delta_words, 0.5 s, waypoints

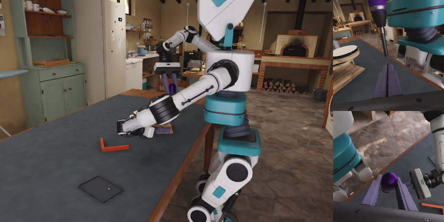R 40 267 1163, 21 79 -57, -94 0 -34, 35. L 19 455 1152, 74 27 62, 64 -1 -77, 2. Base. Camera 1311, 1 29 96, 100 -4 0

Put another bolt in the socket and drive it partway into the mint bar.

R up 1 tipaway 0 close 10 L right 9 up 4 away 8 tipaway 0 close 2 B500500500
